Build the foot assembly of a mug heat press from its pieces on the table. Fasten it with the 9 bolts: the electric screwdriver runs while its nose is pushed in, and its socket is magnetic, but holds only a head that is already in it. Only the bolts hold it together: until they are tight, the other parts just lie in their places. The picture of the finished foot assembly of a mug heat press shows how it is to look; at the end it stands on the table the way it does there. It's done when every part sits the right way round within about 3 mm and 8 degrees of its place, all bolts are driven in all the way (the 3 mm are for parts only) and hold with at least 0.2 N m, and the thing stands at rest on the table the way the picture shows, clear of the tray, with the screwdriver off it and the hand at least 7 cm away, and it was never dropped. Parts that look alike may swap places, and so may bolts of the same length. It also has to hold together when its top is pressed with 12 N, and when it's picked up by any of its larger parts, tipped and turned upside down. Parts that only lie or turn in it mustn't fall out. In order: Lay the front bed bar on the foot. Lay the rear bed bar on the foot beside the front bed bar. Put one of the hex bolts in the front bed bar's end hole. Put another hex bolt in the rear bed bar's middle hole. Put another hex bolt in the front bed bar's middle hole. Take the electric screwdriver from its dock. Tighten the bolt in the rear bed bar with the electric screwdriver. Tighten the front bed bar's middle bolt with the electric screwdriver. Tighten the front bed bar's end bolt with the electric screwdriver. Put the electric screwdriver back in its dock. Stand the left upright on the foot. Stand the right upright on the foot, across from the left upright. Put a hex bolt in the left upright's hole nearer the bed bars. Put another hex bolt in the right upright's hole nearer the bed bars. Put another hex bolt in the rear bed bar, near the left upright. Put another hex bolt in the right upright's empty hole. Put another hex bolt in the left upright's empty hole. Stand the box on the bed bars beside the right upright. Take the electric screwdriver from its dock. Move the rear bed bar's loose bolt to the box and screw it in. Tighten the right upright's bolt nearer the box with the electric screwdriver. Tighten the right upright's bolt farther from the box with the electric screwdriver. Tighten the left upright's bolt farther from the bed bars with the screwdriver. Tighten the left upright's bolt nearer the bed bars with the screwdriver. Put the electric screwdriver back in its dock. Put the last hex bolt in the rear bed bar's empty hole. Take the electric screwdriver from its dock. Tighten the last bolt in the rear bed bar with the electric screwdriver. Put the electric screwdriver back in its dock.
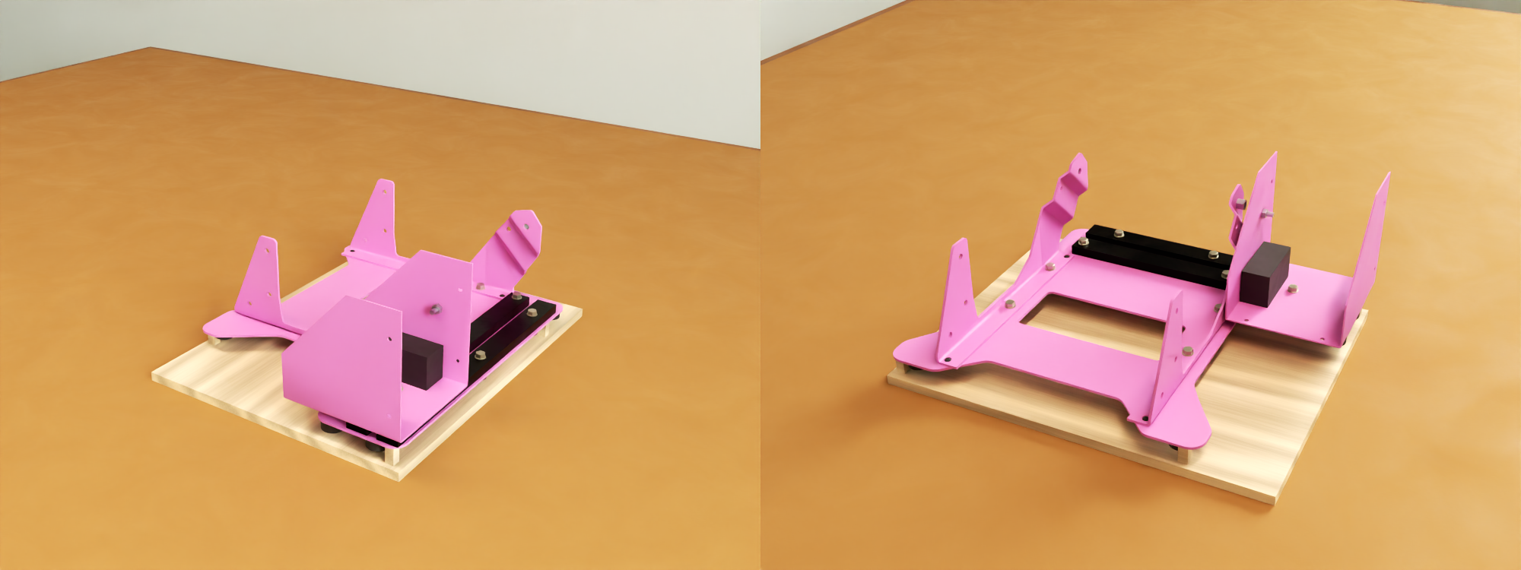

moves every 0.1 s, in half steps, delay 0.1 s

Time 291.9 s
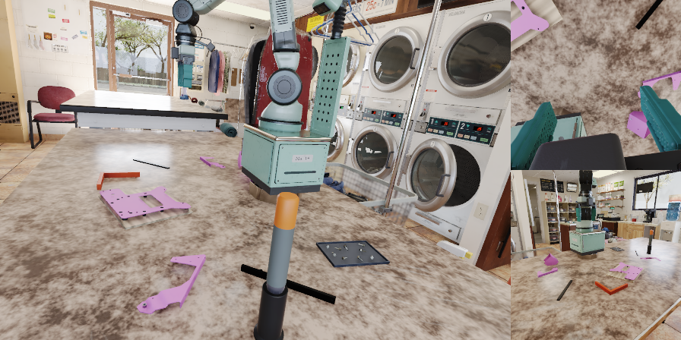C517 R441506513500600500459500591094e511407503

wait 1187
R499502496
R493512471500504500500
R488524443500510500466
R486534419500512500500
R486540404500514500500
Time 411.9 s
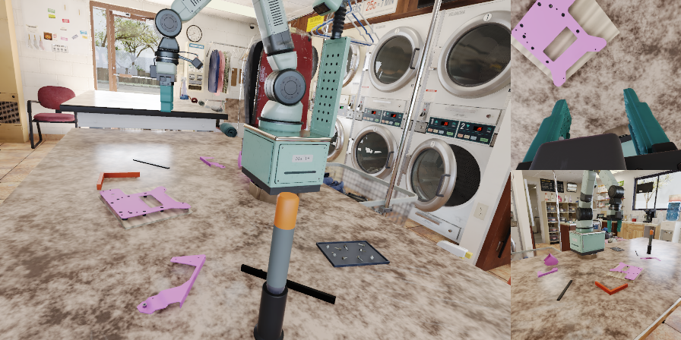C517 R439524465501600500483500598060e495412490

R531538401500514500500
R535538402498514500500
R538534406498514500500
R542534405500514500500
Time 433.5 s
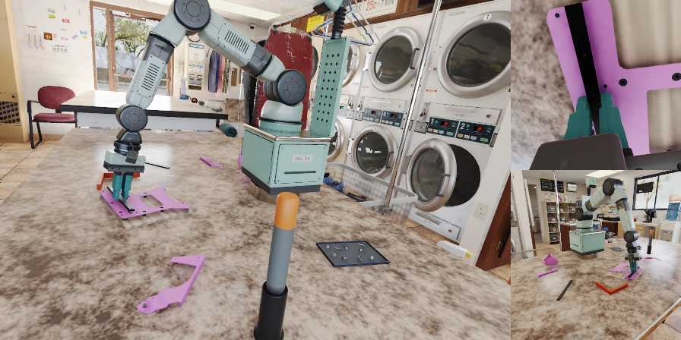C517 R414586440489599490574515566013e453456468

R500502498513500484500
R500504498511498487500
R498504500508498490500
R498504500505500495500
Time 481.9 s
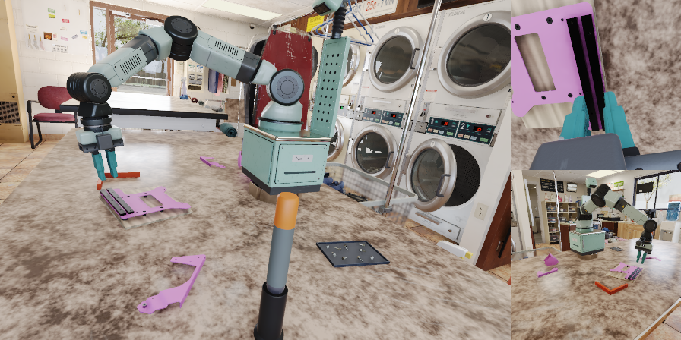C517 R412568433511599508428513432020e442469489

R590506446489480490500
R597508444491478488500
R600508448491478488500e502506483
R602510454491478488500
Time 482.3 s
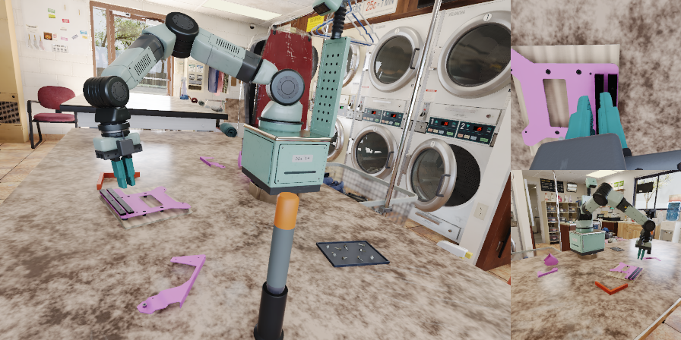C517 R430569422517599503439512421011e443468486

R601510458488478486500
R605508459488476486500
R605508465490476486500
R611508464492474484500
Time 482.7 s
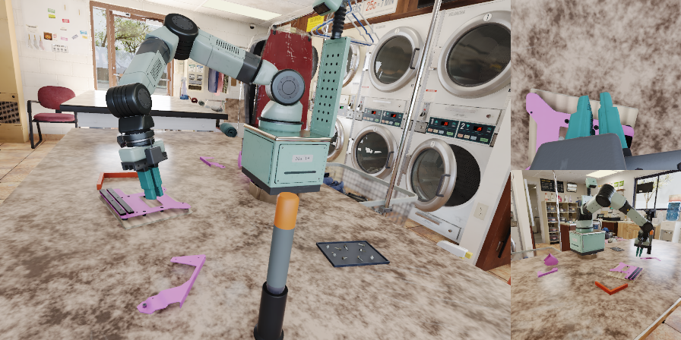C517 R451571413525597499454511412011e443469482

R611508468491472482500e497532472
R612508470491472482500
R614512471491472482500
R612514472493472481500
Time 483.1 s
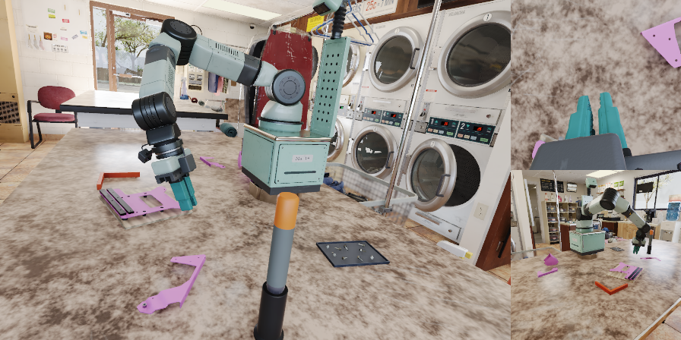C517 R474573406537593499474510404011e443475475

R610512476495472481500
R608510477495472481500e509554454
R610508476495470479500
R608506477497470478500
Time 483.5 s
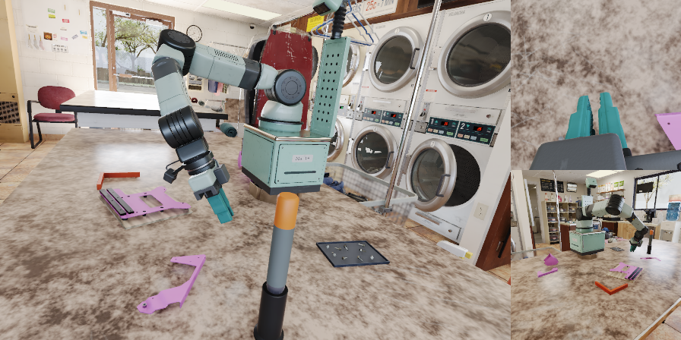C517 R497575401549587505495508400011e445484465

R608506479498470478500
R609506481498468478500
R608506485500468477500
R604508488503470479500
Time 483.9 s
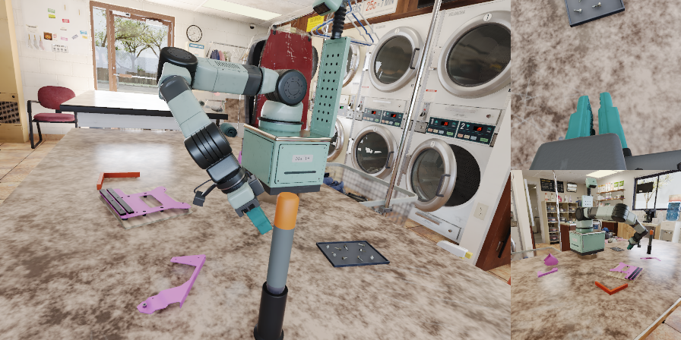C517 R520576397560579516519505402011e450495453

R609508491503470479500
R610506495503470479500e559560438
R610506495505472480500
R601510491506474482500
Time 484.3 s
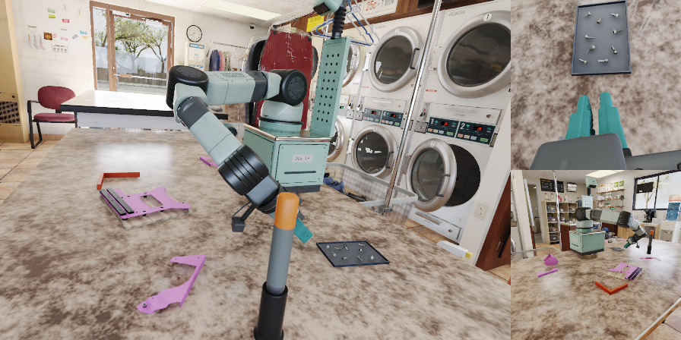C517 R543578395566568531541502409011e461507439

R588512490504478484500
R563518495503486489500
R535518499500492494500
R515512500
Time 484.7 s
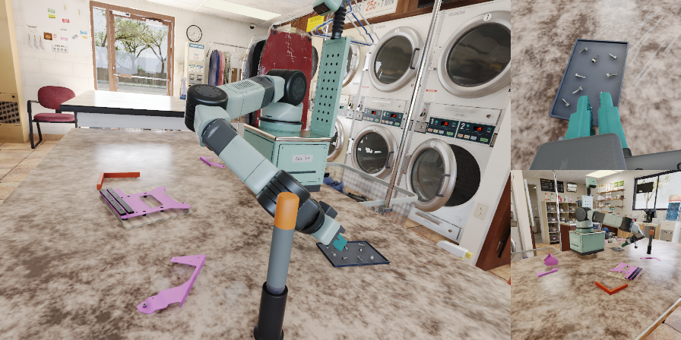C517 R560580394567560544555501416011e475516429

R504504499
hold
hold
hold
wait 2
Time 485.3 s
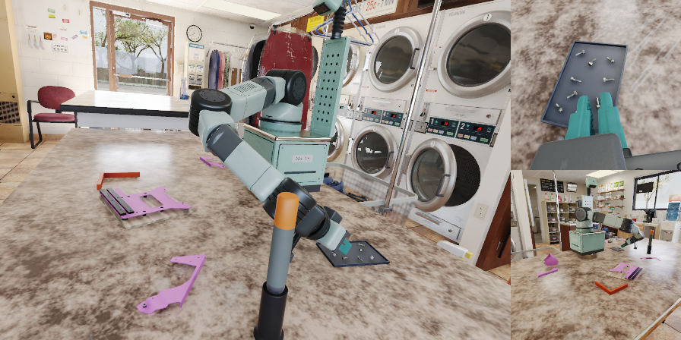C517 R562582394567559545556500417011e477518428

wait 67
R502504501
R510514506502496500500
R515522509
R517526508500496500500
R514524507
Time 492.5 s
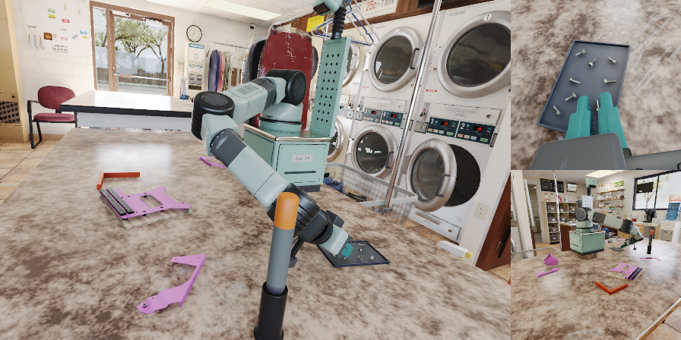C517 R564585395566558547558500418011e479519427

R512518507
R505512505
hold
hold
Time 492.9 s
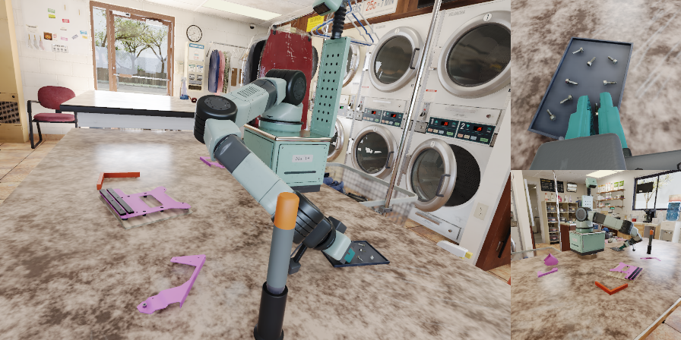C517 R566588396566559547558500419011e481521427

R500500500500500500489
hold
hold
hold
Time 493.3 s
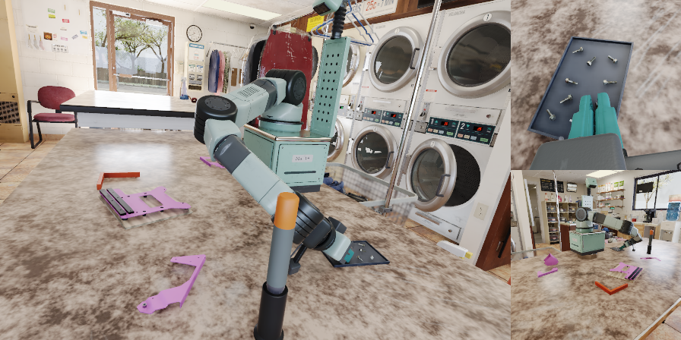C517 R566588396566559547558500419006e481522427

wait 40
R500496500
R500480500
R496460501e484480504
R484448500499504504500
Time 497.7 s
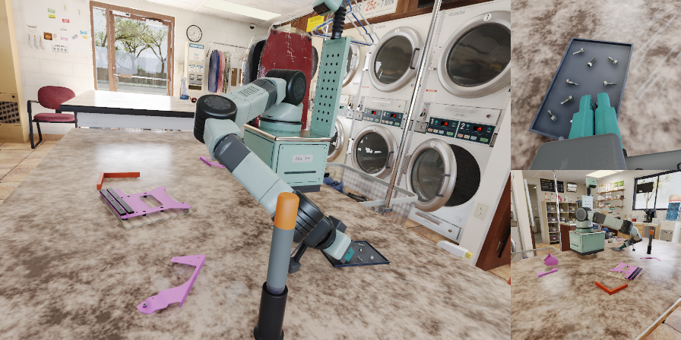C517 R566587396566559547558500419006e480521427

R467448498497508511500
R439462497494518518500
R415482497492526527500
R392492496492532533500e432422550
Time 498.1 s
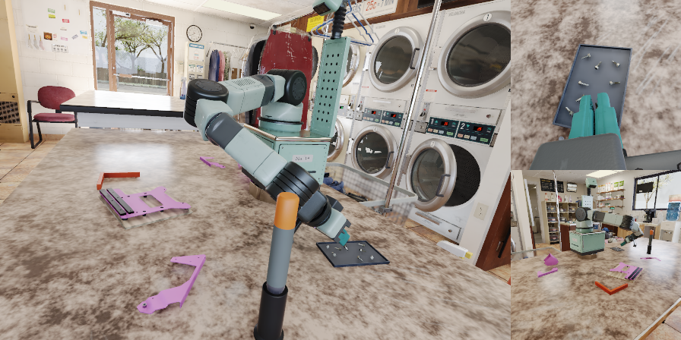C517 R560577396564564542553502415006e472511429

R384492496493534537500
R380494497493536539500
R382494497495536538500
R381494501497536538500e476414543
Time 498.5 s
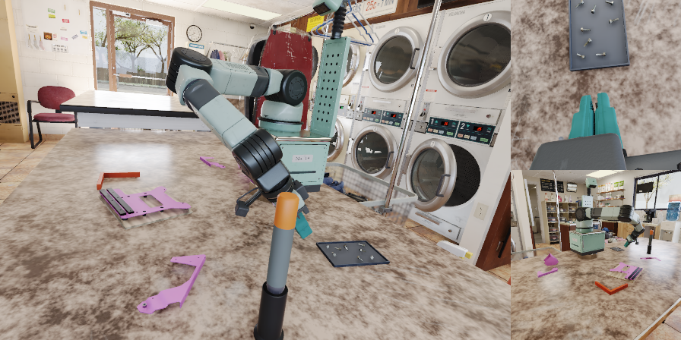C517 R536576395553581523529507405006e460493440

R375492505498536540500
R379494512500536539500
R378496516502536539500
R379496520505536536500
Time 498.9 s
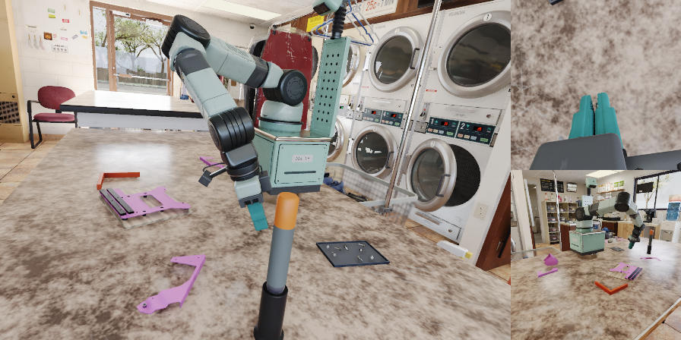C517 R511574396533594509501510400006e457474449

R378494525505536538500e510440524
R378492525507536537500
R380494524509534535500
R381494526509534535500
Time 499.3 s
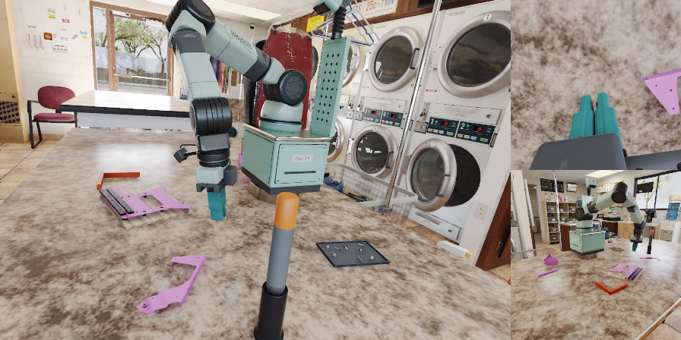C517 R486573400510599507473510404006e458462454

R382494532511534534500
R383494536512532532500
R382496540512532530500
R385496541514530530500e498504500
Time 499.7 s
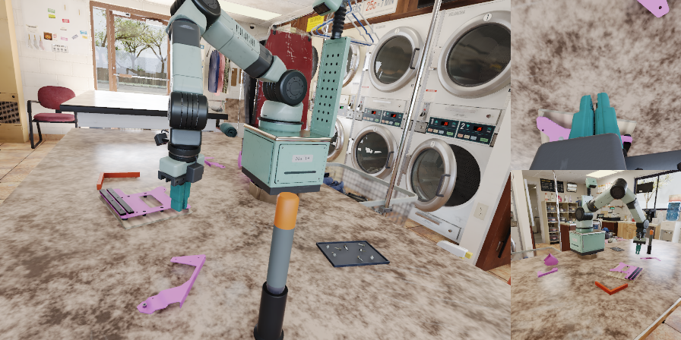C517 R462572406489598515449507415006e461456454

R389498542514530530500
R404502545513526526500
R420510543512522522500
R448530532507514513500
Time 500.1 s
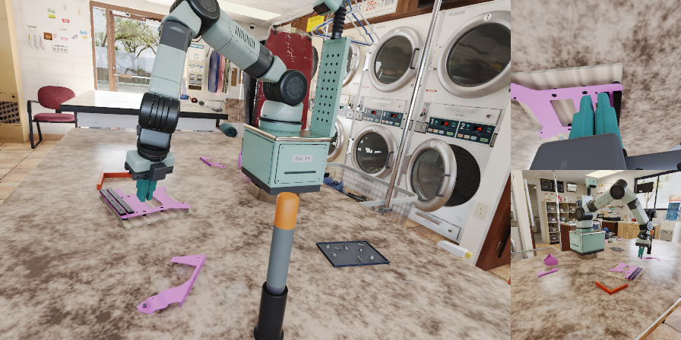C517 R439572416474593527431502428006e460457454

R470548520504508507500
R485548512
R490540509
R495522503
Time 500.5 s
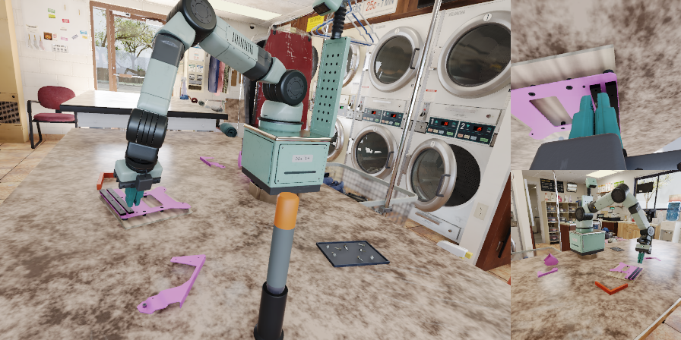C517 R431580421470590533426500433006e458464452

hold
hold
hold
hold
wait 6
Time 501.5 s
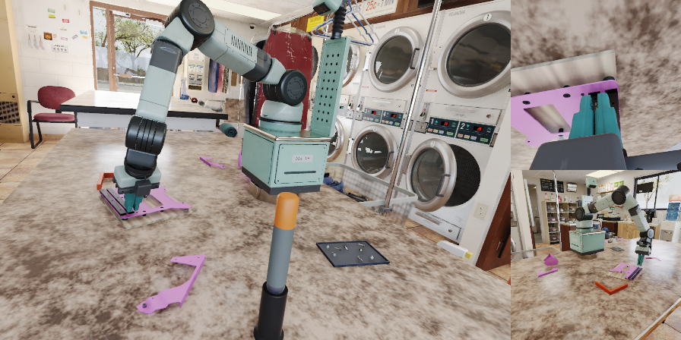C517 R430583421470590533426500433006e458466451

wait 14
R500502500
R502506500
hold
R502504500
hold
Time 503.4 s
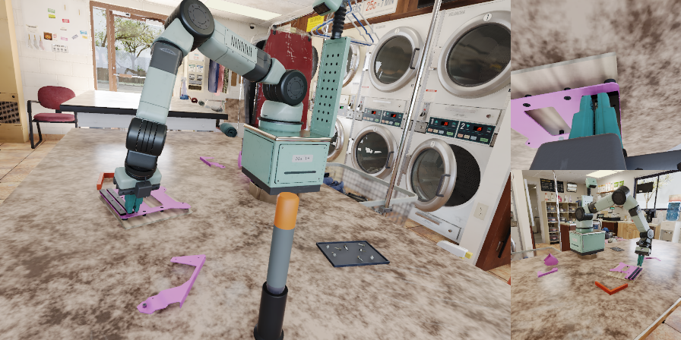C517 R430583421470590533426500433006e458466451

R502502500
hold
R500502500
hold
R498502500
R500502500
hold
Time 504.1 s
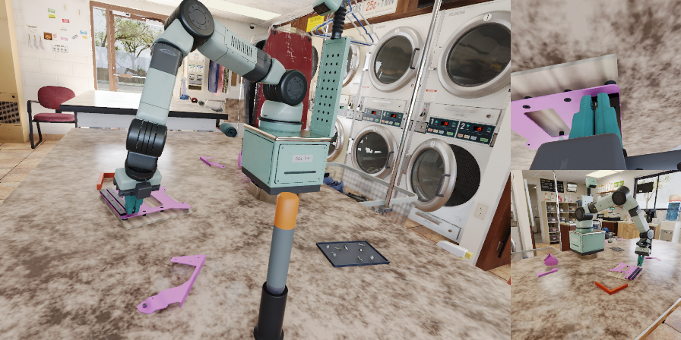C517 R430584421470590533426500433006e458467451

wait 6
R500504500
R502508500
R502508500
R500504500500500500514
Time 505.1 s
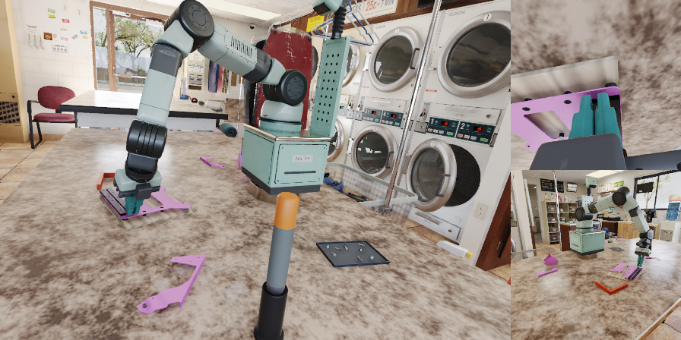C517 R431585421470590533426500433006e458467450

R500500500500500500505
hold
hold
hold
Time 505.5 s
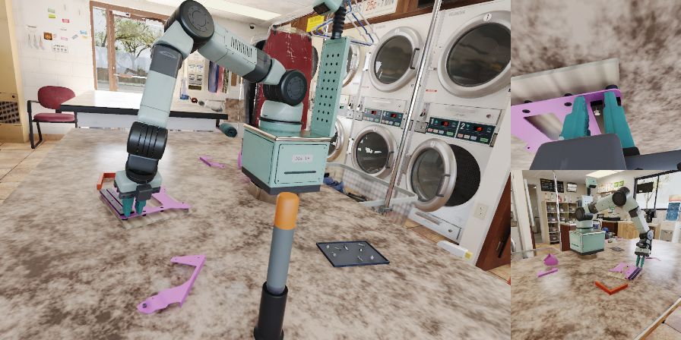C517 R431585421470590533426500433015e458468450

hold
hold
hold
R500498500
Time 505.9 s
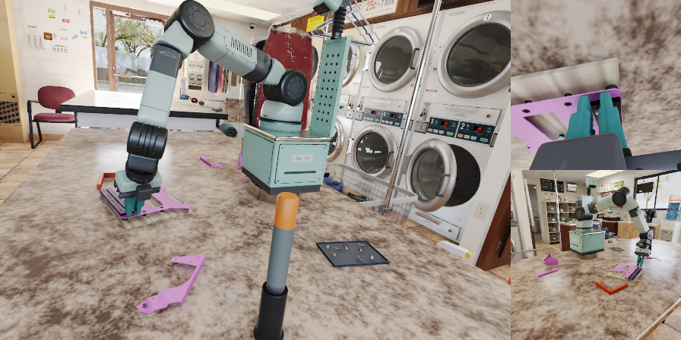C517 R431585421470590533426500433011e458468450

R503488497e499496504
R506474492
R507466488
R508466490
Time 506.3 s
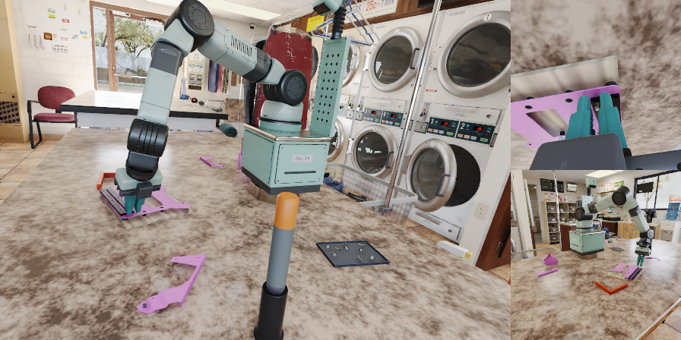C517 R431583420470590533426500433011e458466451

R505478495
R501492498
hold
hold
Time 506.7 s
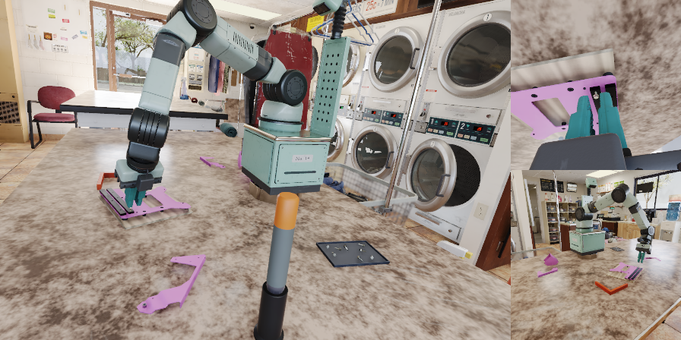C517 R432578419470590533426500433011e459463451

hold
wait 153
R511492493498504500500
R523484484496508499500
R547482472487520497500
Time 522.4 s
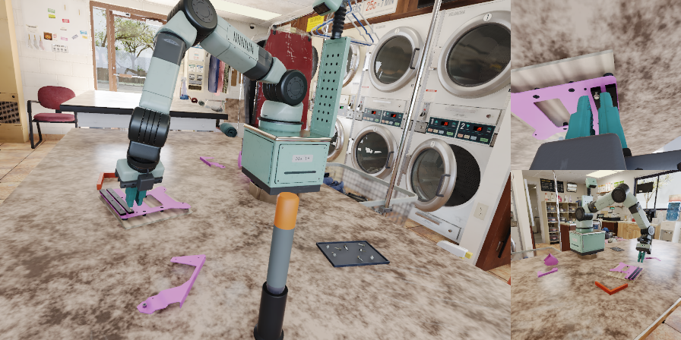C517 R434577418471590532425499434011e459463451

R568488460479532497500
R586498456474542496500
R594504456474548496500e515488488
R595506461476552496500
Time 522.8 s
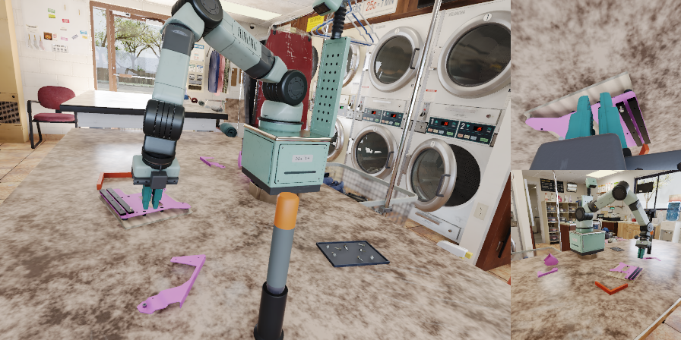C517 R448575410479595524411492455011e463458450

R600506462478552495500
R601506466479554497500
R599506469481554499500
R598506471483554498500
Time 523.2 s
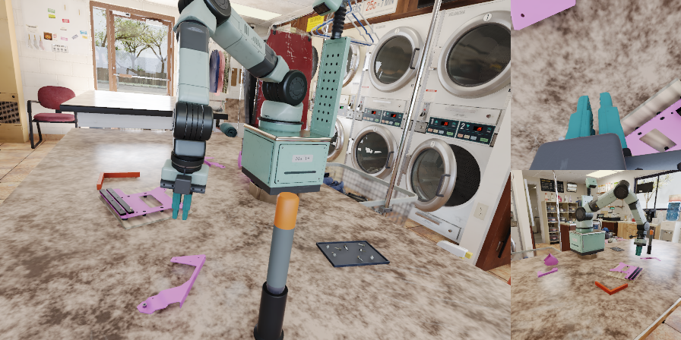C517 R469577402489598515401490493011e468456445

R597504469485554498500
R593500475487554497500
R596500478489558499500e552484468
R591500483492558500500
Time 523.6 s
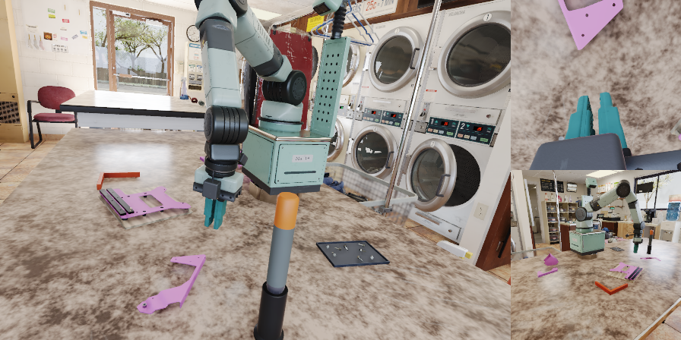C517 R489577397494600508406492533011e479452438

R592502487492556500500
R588504490494556501500
R591506492497558503500
R587506494501558506500
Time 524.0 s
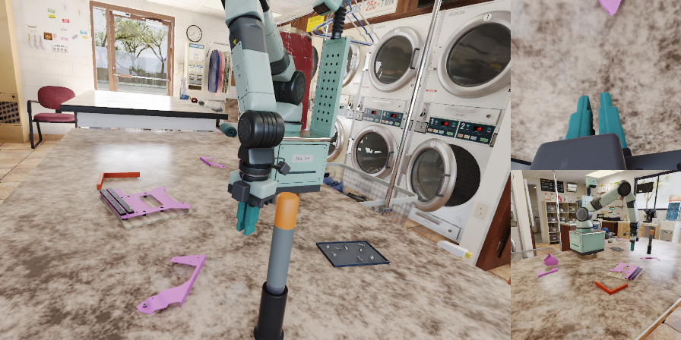C517 R508578394496600505427493568011e492449431

R584504499502556508500
R581504502503554512500
R583506504506554515500
R584506506509554518500e591514477
